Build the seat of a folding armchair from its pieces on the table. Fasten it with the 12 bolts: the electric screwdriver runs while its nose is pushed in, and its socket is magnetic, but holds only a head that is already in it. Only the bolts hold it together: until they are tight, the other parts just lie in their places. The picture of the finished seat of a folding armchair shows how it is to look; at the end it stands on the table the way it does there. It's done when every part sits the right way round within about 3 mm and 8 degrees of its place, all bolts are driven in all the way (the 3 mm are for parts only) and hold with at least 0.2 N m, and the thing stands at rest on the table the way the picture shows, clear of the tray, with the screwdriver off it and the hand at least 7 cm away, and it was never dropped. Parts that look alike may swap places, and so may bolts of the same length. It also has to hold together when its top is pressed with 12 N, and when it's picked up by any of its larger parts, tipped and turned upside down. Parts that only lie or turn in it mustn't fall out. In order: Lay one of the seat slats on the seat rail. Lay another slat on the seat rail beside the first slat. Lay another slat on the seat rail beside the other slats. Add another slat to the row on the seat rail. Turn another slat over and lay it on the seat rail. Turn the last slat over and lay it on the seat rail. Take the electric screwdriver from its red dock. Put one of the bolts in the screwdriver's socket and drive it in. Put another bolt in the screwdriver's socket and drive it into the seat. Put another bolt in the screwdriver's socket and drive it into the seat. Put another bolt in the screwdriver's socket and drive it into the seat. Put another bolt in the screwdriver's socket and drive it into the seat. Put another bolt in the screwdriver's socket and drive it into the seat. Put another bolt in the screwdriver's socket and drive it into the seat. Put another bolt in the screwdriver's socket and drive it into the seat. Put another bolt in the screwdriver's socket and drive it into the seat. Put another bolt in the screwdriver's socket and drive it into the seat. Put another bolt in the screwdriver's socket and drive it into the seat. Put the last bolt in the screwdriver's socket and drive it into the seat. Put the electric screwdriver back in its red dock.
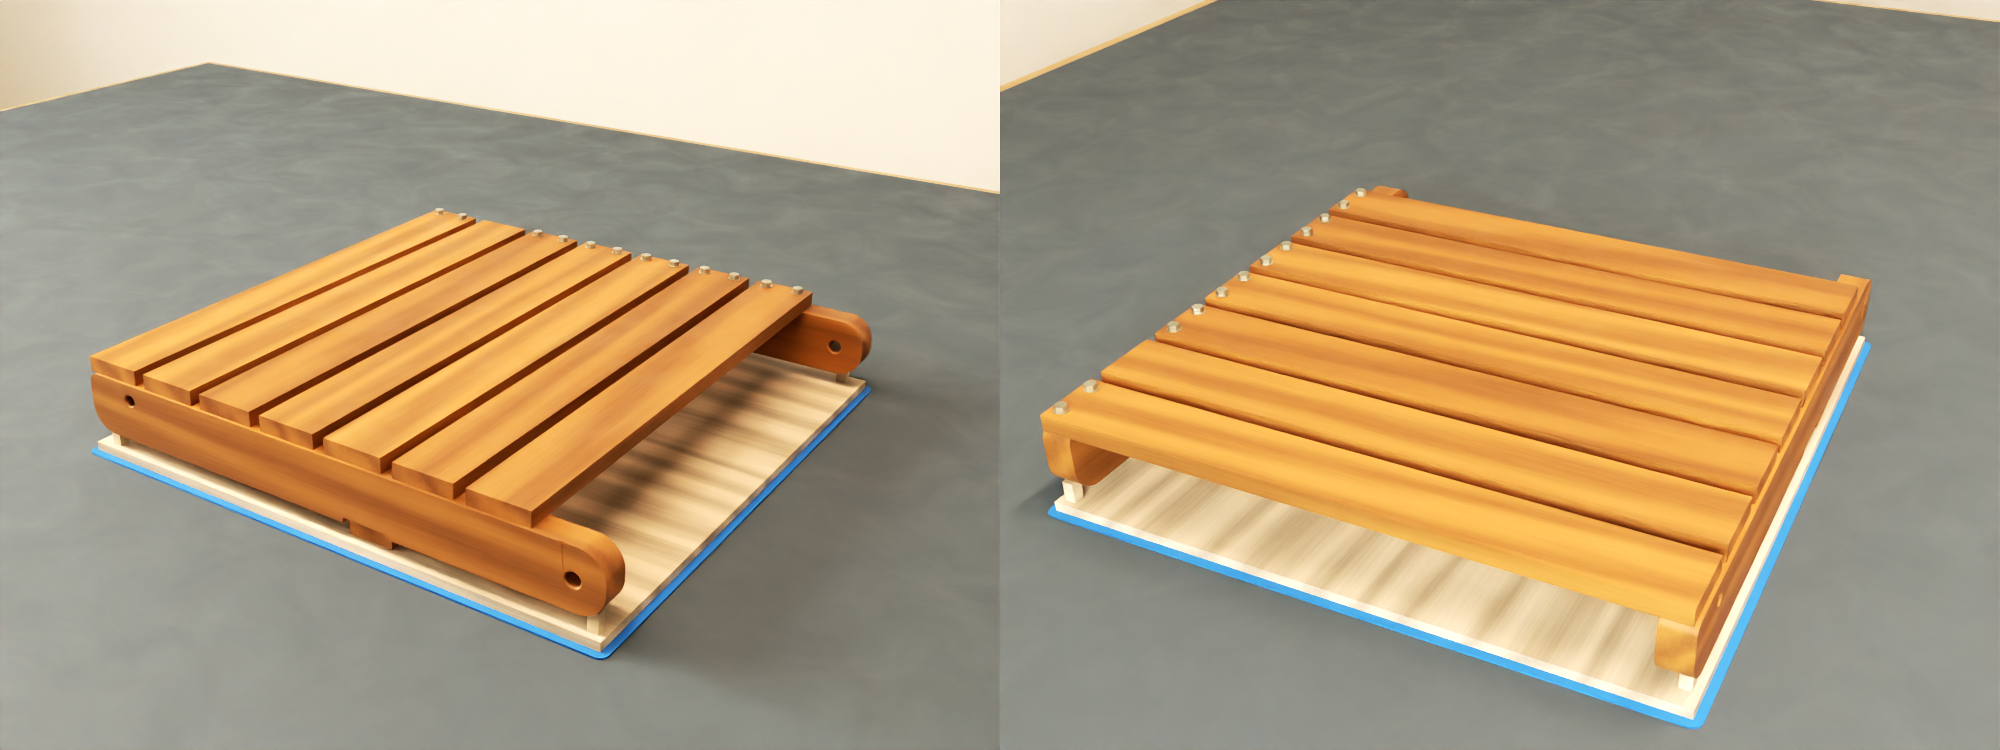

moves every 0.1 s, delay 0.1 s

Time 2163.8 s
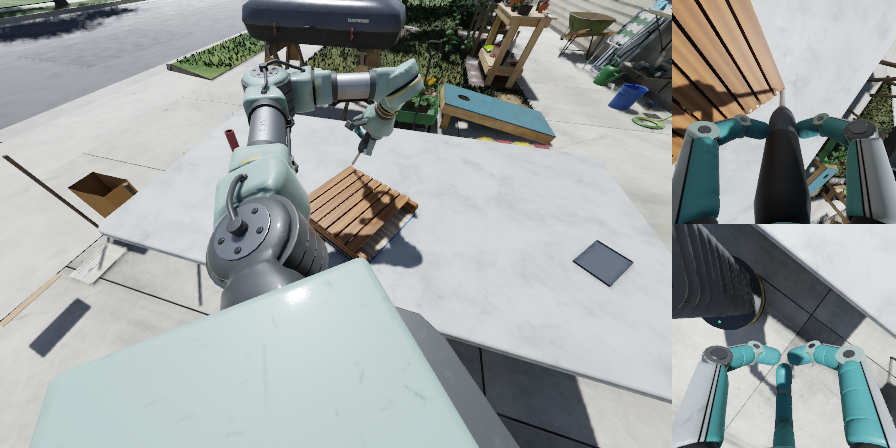C550 R619586219491597521597513482010t500487633i511506633m489506633e607544140 L524594414481585548424456548028t500521633i519485633m483490632e465545371 E567550

R519484452486501494500
R516487457487501495500
R513491468490501496500
R510494479493500497500
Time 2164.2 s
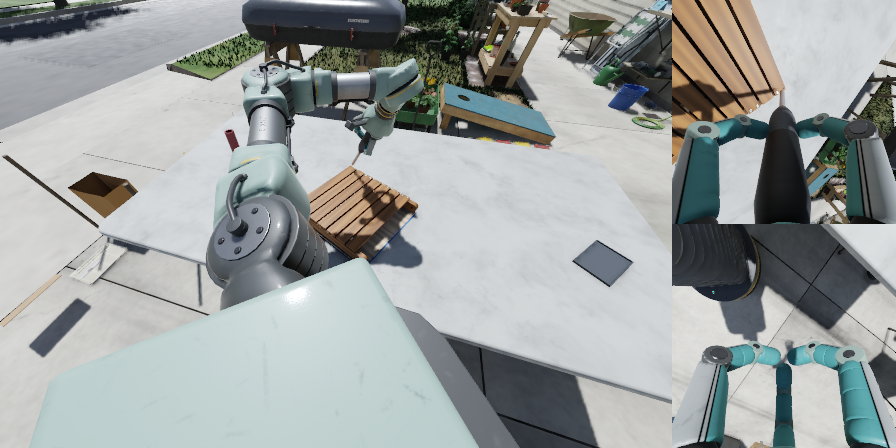C550 R627580202498600505598503479010t500487633i511506633m489506633e602536135 L524594414481585548424456548028t500521633i519485633m483490632e465545372 E567550

hold
hold
hold
hold
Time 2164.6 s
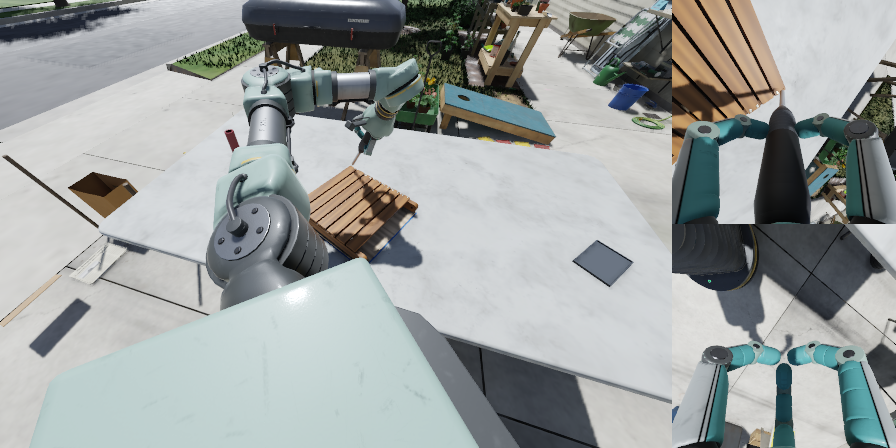C550 R629579198500600500598500479010t500487633i511506633m489506633e601533134 L524594414481586548425456548028t500521633i519485633m483490632e465545371 E567550

R500499498
hold
hold
Lt501486492
hold
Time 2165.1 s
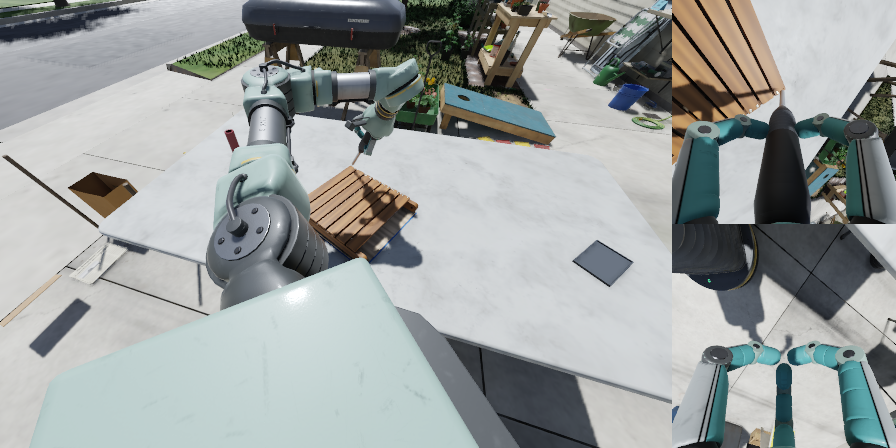C550 R629579198500600500598500479010t500487633i511506633m489506633e601533134 L524594414481585548425456548028t500521633i519485633m483490632e465545372 E567550

Li478513482
Li479513482
Lt501487492i479513483
Lt501487492
Lt501487492
Lt501487492
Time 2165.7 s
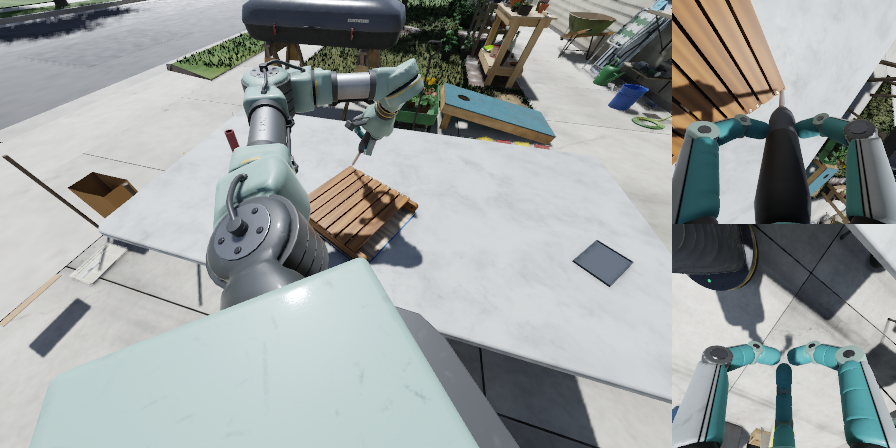C550 R629579198500600500598500479010t500487633i511506633m489506633e601533134 L524594414481586548424456548028t500521633i520485633m483490632e465545372 E567550

Lt501487492
Lt501487492
Lt501487492
Lt501487492
Lt501487492
Lt501487492m517509488
Lt501487492
Lt501487492
